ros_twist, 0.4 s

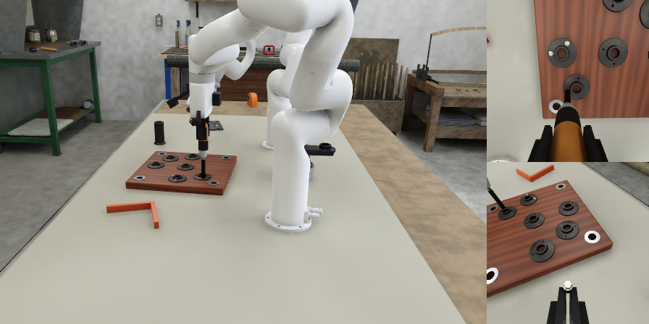R 387 -247 130, 24 70 -67, 89 -43 -13, 3. L 315 108 188, -1 -1 -100, -11 -99 1, 31. Camera 164 1414 565, 2 -94 -34, -100 -3 2

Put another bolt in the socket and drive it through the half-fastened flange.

right_twist: {linear: {x: 0.007, y: 0.153, z: 0.027}, angular: {x: 0.35, y: -0.38, z: 0.35}}
right_gripper: {position: 0.000}
left_twist: {linear: {x: 0.000, y: 0.000, z: -0.002}, angular: {x: 0.00, y: 0.00, z: 0.00}}
left_gripper: {position: 0.020}
